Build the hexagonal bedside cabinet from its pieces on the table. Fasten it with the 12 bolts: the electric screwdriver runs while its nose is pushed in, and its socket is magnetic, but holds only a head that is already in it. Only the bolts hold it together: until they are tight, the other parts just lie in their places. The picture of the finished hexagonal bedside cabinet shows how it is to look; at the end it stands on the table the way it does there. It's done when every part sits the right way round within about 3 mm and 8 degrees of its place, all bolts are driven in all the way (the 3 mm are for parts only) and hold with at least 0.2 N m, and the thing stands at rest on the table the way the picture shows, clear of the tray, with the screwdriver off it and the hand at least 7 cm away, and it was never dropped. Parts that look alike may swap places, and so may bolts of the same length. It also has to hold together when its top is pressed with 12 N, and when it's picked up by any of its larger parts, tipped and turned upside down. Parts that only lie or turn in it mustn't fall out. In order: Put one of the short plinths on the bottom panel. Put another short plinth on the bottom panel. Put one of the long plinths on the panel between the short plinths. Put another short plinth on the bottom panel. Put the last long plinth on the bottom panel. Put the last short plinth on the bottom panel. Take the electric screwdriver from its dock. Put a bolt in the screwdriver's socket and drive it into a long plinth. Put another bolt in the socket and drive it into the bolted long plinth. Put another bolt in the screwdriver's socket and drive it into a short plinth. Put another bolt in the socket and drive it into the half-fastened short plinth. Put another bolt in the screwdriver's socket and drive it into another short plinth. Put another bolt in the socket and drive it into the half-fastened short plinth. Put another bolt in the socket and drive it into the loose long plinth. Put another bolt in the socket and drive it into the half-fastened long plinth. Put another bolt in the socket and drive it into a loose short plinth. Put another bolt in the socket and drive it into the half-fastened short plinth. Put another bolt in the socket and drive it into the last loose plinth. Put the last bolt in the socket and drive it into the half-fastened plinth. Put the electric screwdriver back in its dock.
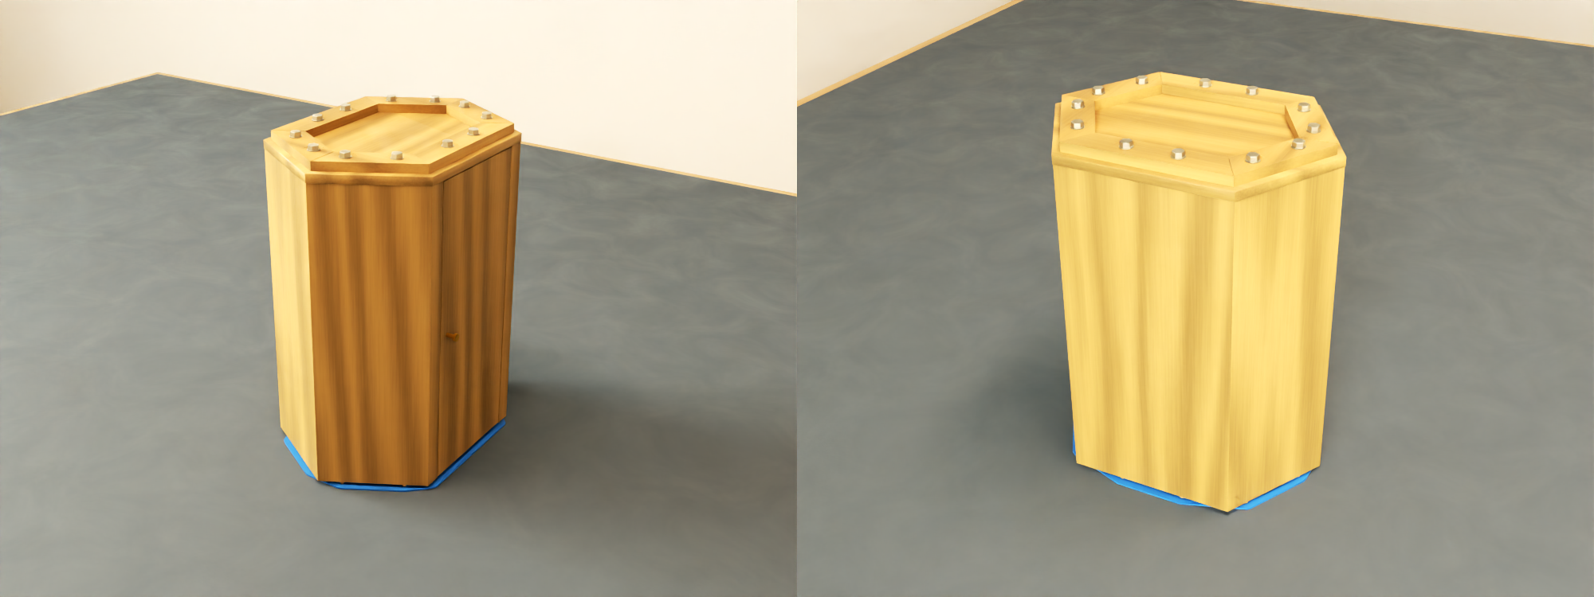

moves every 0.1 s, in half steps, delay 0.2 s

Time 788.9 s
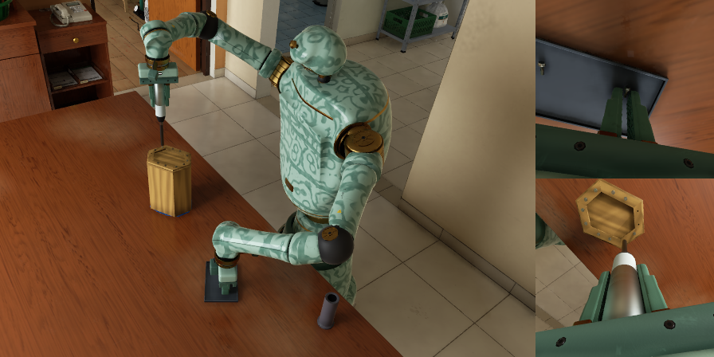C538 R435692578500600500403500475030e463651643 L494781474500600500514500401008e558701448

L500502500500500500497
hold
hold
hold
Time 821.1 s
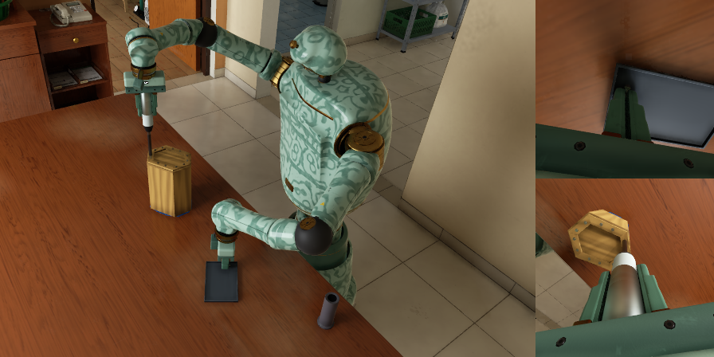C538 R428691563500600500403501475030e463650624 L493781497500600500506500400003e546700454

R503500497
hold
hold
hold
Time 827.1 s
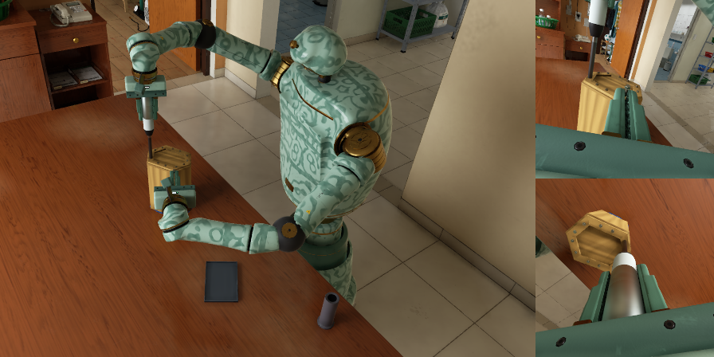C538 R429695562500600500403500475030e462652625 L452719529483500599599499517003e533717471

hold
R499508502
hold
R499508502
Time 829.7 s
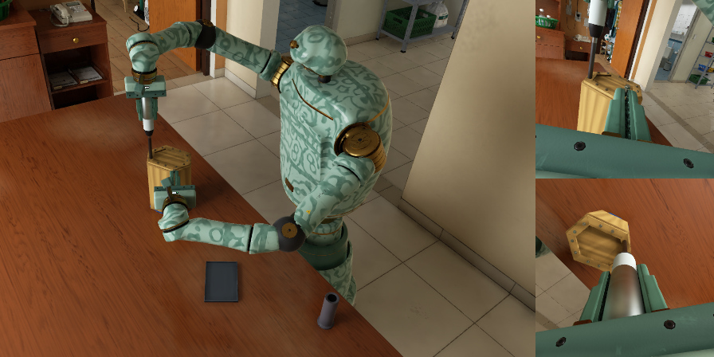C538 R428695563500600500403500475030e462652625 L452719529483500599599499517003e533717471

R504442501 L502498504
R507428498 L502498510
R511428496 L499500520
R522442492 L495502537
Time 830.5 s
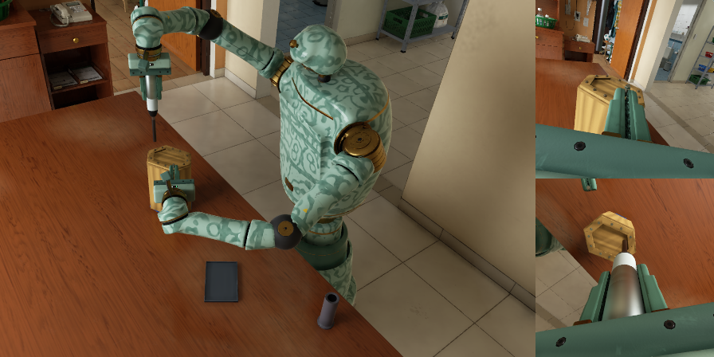C538 R434676560500600500403500475030e468642621 L450720538484500599599499516003e532718474

R552494481 L489500556
R537494487 L492498553
R522494492 L495498543
L497500529
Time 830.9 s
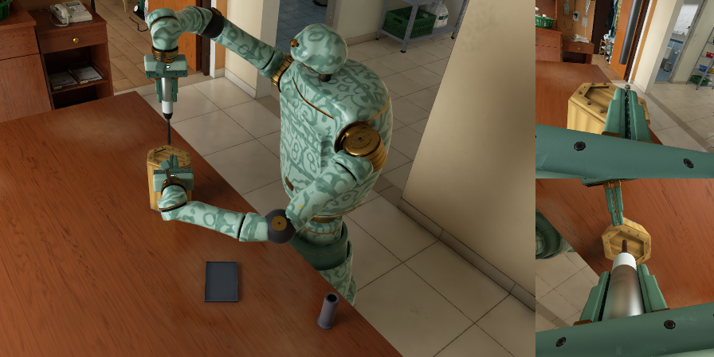C538 R445675556500600500403500475030e468640622 L448720550484500599599499516003e528719480

L497502516
L499502507
hold
hold
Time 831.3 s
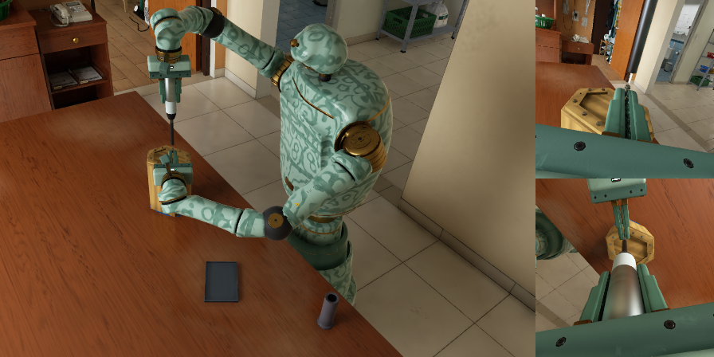C538 R447675555500600500403500475030e468640621 L447720555484500599599499516003e526719483

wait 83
L500492503
L500482506
L500480506
L502484504
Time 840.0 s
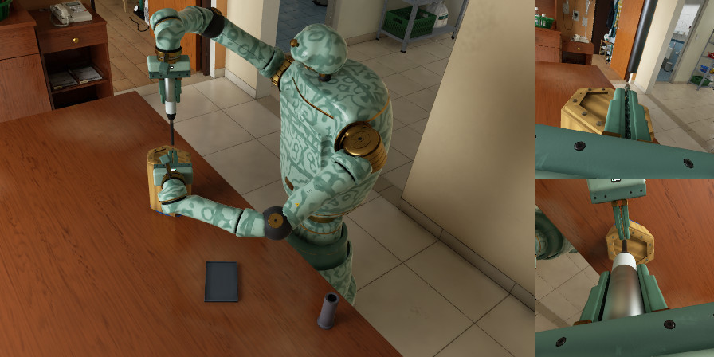C538 R447675555500600500403500475030e468640621 L447720556483500599599499517003e526719484

L502486501
L500488500
L501490498
L503490500
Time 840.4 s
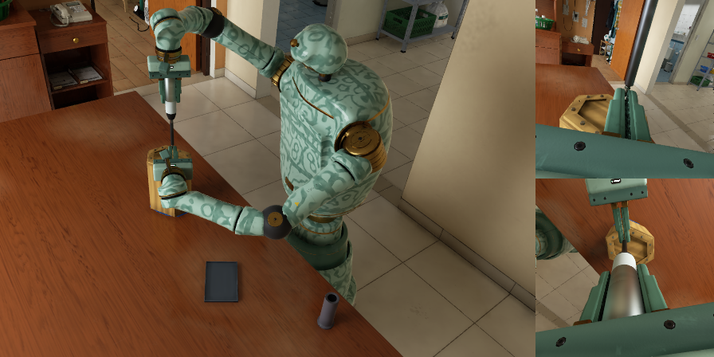C538 R447675555500600500403500475030e468640621 L447716556483500599599499517003e526718483

L503488500
L502486501502500501509
L502486501
L502484501
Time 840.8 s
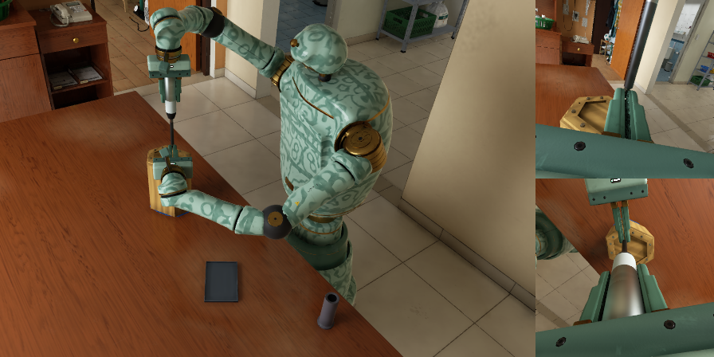C538 R447674555500600500403500475030e469640621 L447715556483501599599499517003e526718483

R503502500 L502486501
hold
hold
L503496503
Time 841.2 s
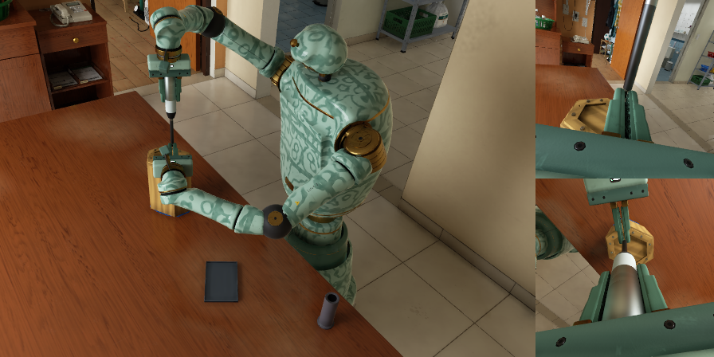C538 R447674555500600500403500475030e469640621 L447714556483501599599499517003e526717482

L502500501
L502504501
hold
hold
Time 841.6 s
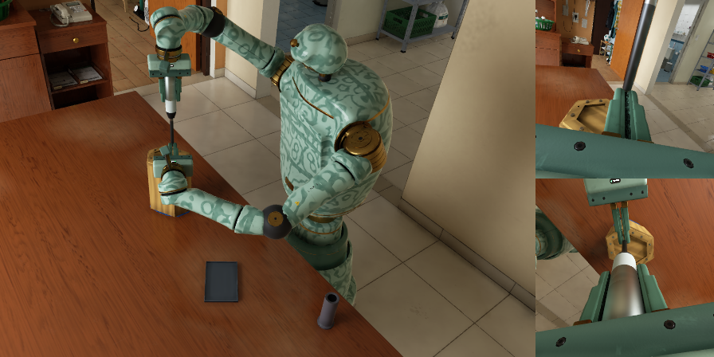C538 R447674555500600500403500475030e469640621 L447714556484501599599499516003e526717482

hold
hold
hold
hold
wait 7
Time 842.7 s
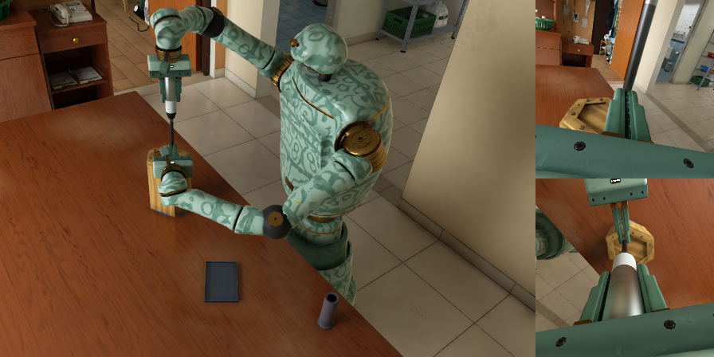C538 R447674555500600500403500475030e469640621 L447715556483501599599499517003e526718483

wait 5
L502494501
L502490501
L502488501
L500486500
L500488500503500500500
hold
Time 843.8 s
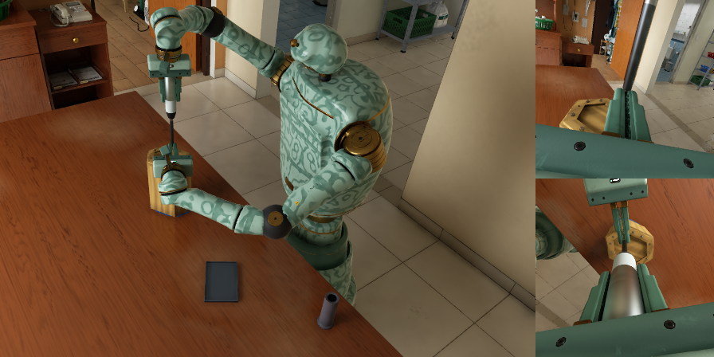C538 R447674555500600500403500475030e469640621 L447714556483501599599499517003e526717482

L502492501
hold
L502496501
L500500500
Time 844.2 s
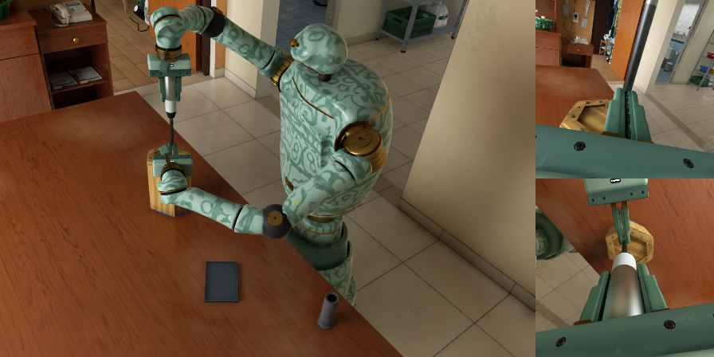C538 R447673555500600500403500475030e469639621 L447713556484501599599499516003e525717482

L500504500
L500504500
hold
L503500500
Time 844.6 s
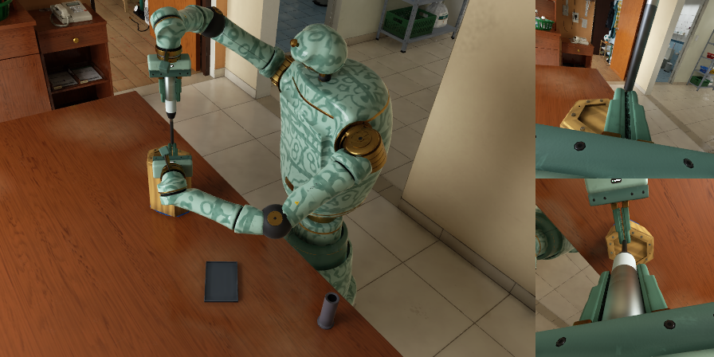C538 R447674555500600500403500475030e469640621 L447714556484501599599499516003e525717483

hold
hold
L502498501
hold
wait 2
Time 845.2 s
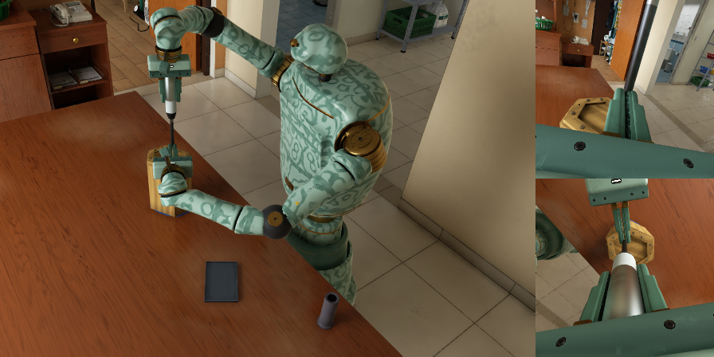C538 R447674555500600500403500475030e469640621 L447715556483500599599499517003e526718483

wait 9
L503494500
L503490500
L503486500
L503484500
L503484500
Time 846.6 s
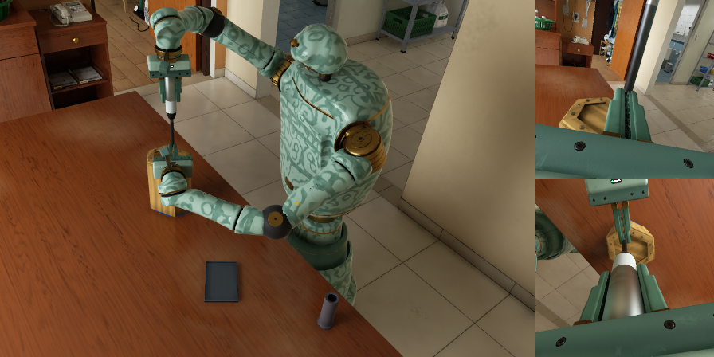C538 R447674555500600500403500475030e469640621 L447714556483501599599499517003e526718483

hold
hold
hold
hold
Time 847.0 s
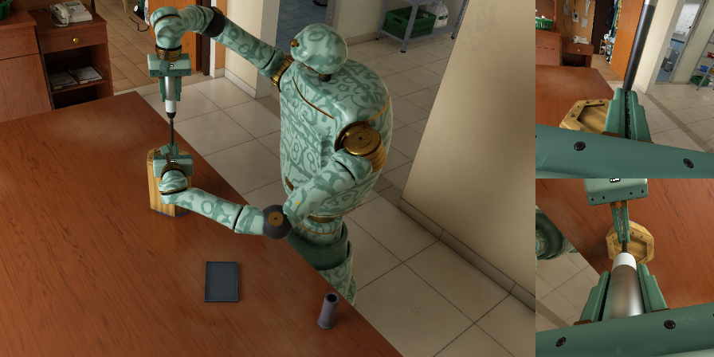C538 R447673555500600500403500475030e469639621 L447713556483499599599499517003e526717482

hold
L502494501
L502498501
L500504500
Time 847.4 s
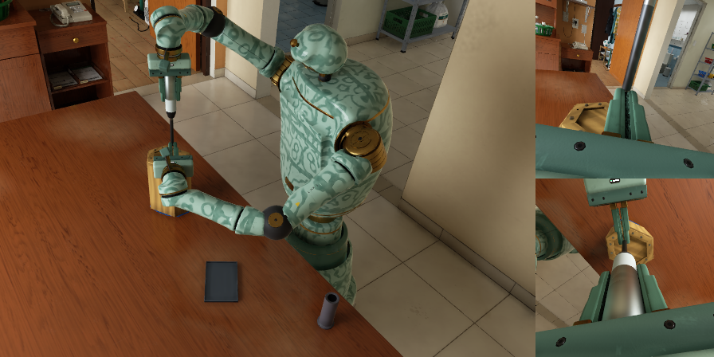C538 R447673555500600500403500475030e469639621 L447713556483497599599499517003e526718483

L500508500
hold
L502502501
hold
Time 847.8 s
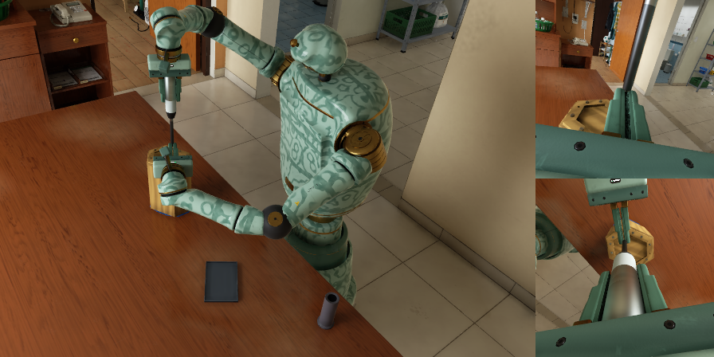C538 R447674555500600500403500475030e469640621 L447714556484500599599499516003e526718483

hold
hold
hold
hold
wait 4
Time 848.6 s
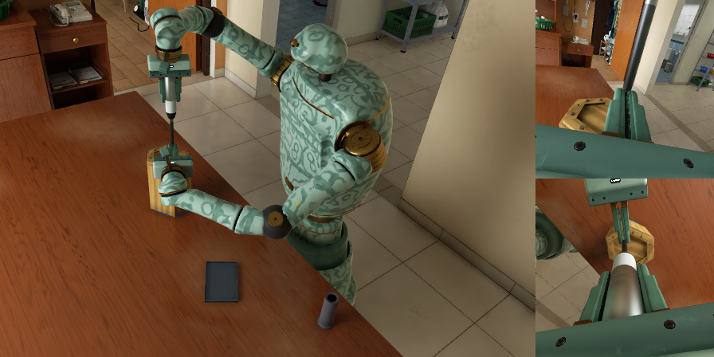C538 R447674555500600501403500475030e469640621 L447715556483500599599499517003e526718483

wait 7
L503500500
L500506500
L500510500
L500516500
L503520497
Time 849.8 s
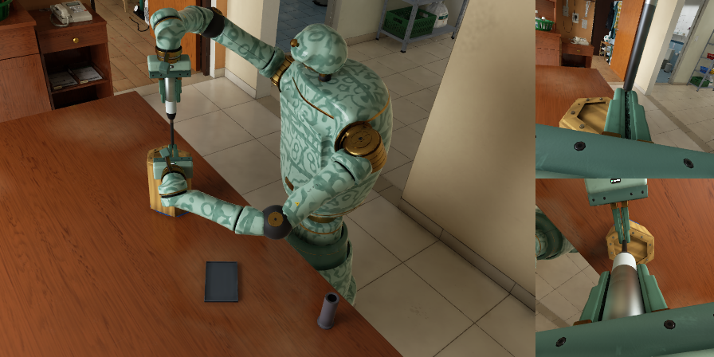C538 R447675555500600500403500475030e468640621 L447715556483500599599499516003e526718483

L504522495
L504520493
L504512495
hold
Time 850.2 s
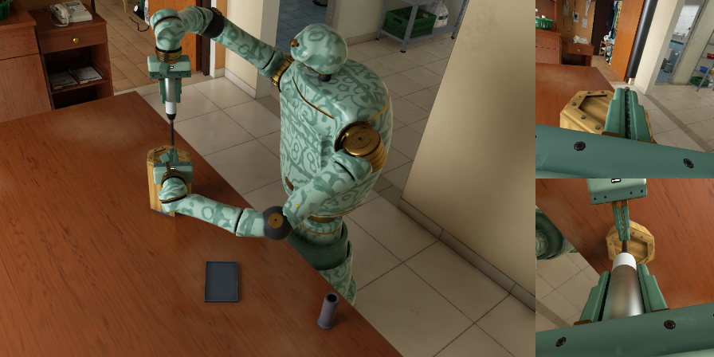C538 R447675555500600500403500475030e468640621 L447720556483500599599499517003e526720484

L502500501
hold
hold
hold
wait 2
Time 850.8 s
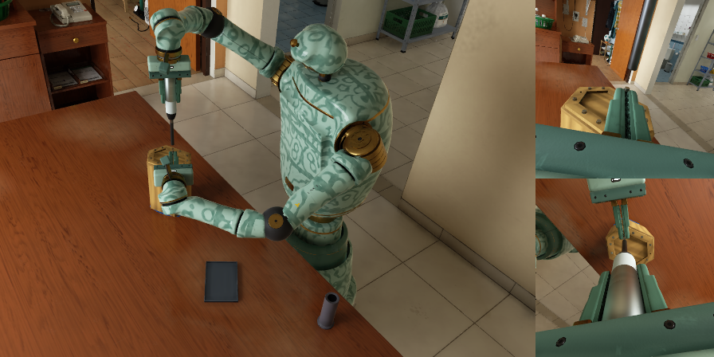C538 R447675555500600500403500475030e468640621 L447721555483500599599499517003e527720484

hold
hold
hold
hold
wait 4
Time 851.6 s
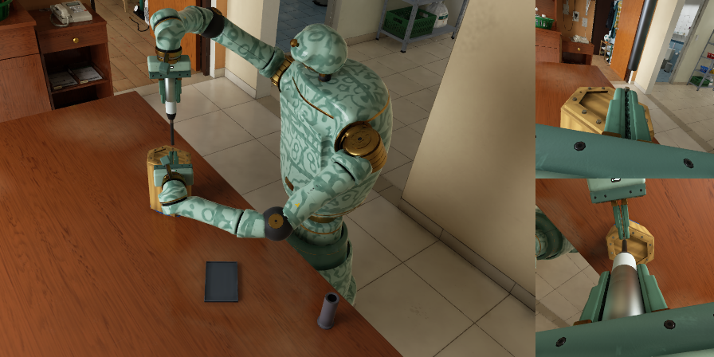C538 R447675555500600500403500475030e468640621 L447721555483500599599499517003e527720484

hold
hold
hold
hold
hold
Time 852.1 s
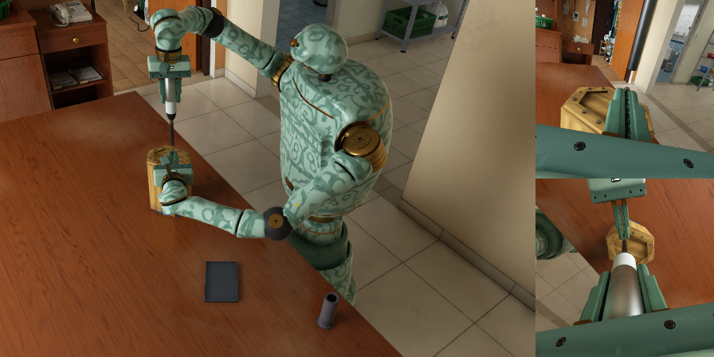C538 R447675555500600500403500475030e468640621 L447721555483500599599499517003e527720484

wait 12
L502496501
L500488503
L500478503
L500478503
L500482503
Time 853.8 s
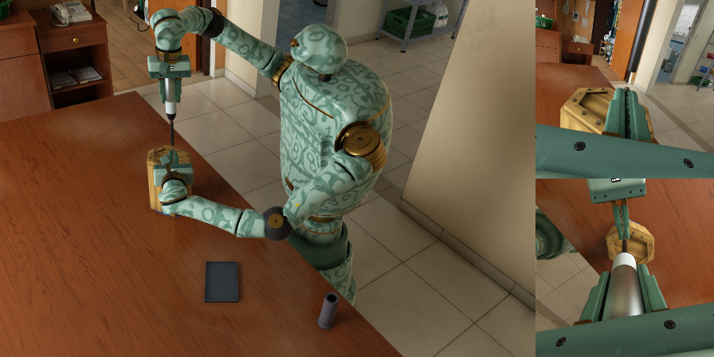C538 R447675555500600500403500475030e468640621 L447720555483500599599499517003e527720484

L502484501
L504486501
L503490500
L503490500
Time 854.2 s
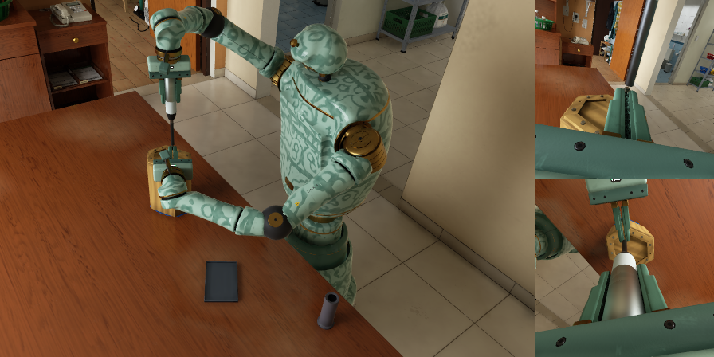C538 R447675555500600500403500475030e468640621 L447716556483500599599499517003e526718483

L502488501
L503488500
L502486501
L500484500
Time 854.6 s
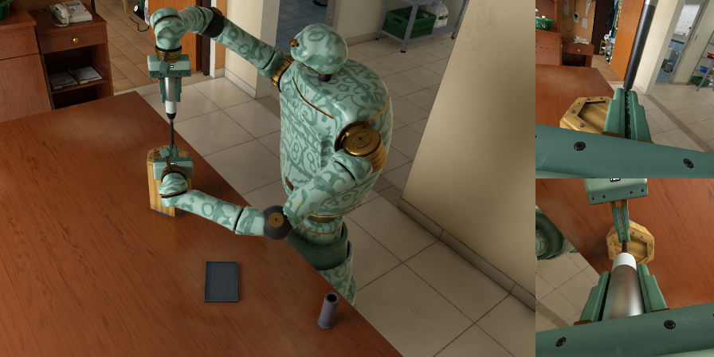C538 R447674555500600500403500475030e469640621 L447715556483501599599499517003e526718482

hold
hold
L502496501
L503500500
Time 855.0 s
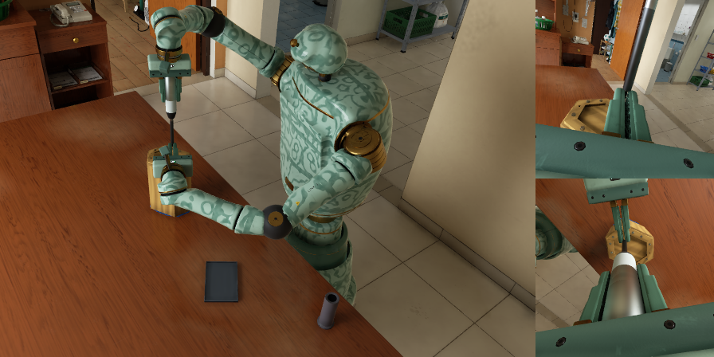C538 R447674555500600500403500475030e469639621 L447713556484501599599499516003e526717482

L503504500
R503496500500500500500 L502498501500500500500
hold
hold
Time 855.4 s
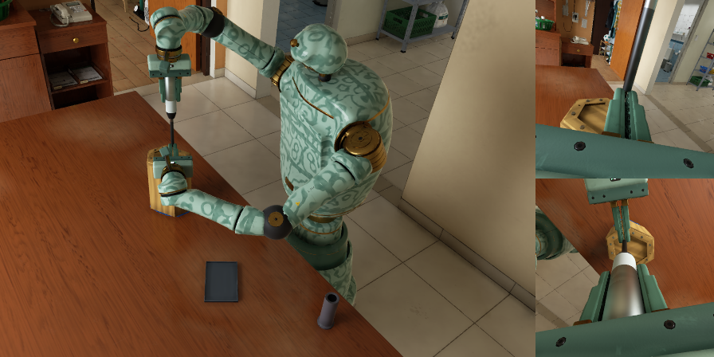C538 R447674555500600500403500475030e469640621 L447714555484500599599499516003e526717482

R502500501
hold
hold
hold
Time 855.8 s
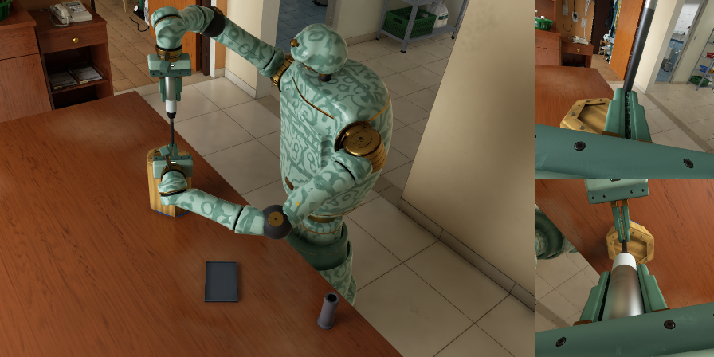C538 R447673555500600500403500475030e469639621 L447714556484501599599499516003e526717482

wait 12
L503498500500500500514
L503498500500500500511
hold
hold
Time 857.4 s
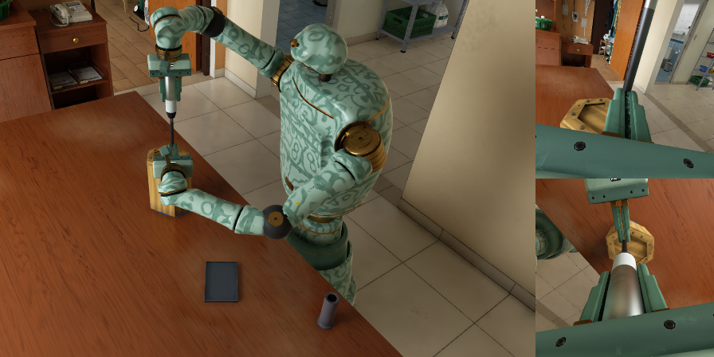C538 R447673555500600500403500475030e469639621 L447714556484501599599499516005e526717482

L501500496
L503498484
L506496465
L509494440
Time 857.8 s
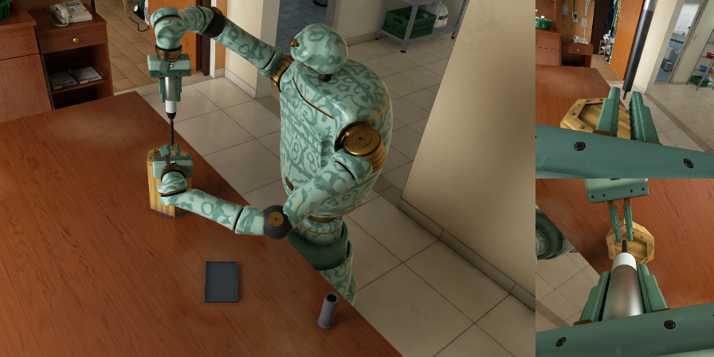C538 R447674555500600500403500475030e469640621 L447714555484501599599499516014e526717482

R502498501 L517496420496500499516
R497500503 L531496414486500498500
R489502509 L544498417474500497500
R479504519 L557498423463500495500
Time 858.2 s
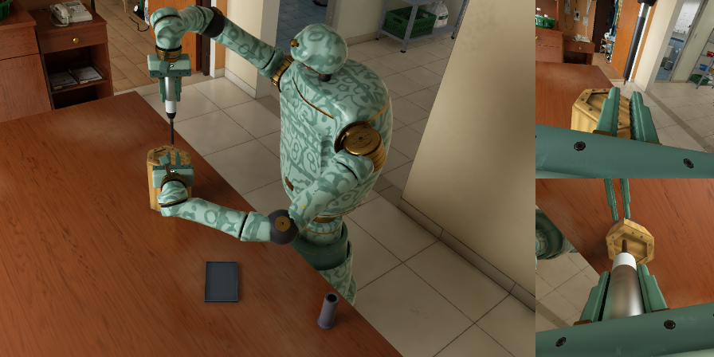C538 R447674555500600500403500475030e469640621 L450713541483503599599499517014e529715476

R470508527 L565498426455502494500
R461510530 L569498425452502491500
R457512532 L571498422451502490500
R459512533 L573498420450502491500
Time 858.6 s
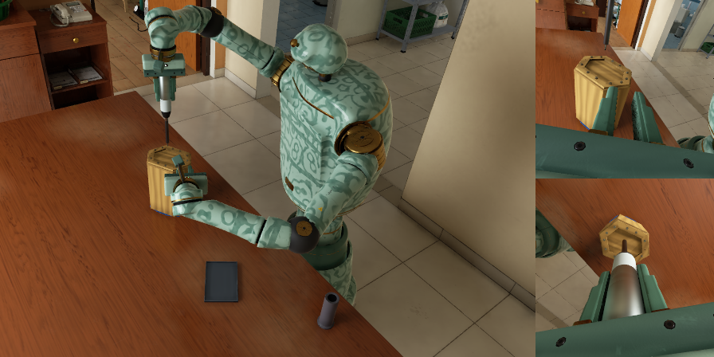C538 R442676559500600500403500475030e468641623 L462713525484530594599500517030e540707461

R460512532 L573496420450502491500
R460512532500502500500 L574492421451500493500
R463514529 L574490419451500493500
R473516522 L572492414451502490500
